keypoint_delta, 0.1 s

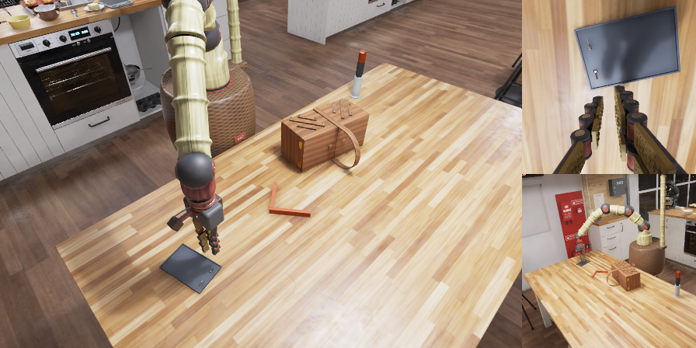R -151 753 548, 0 100 1, -73 -1 68, 14. Base. Camera 1587, -2 67 74, 100 2 0

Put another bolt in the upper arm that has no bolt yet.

R480518459503501503496501494
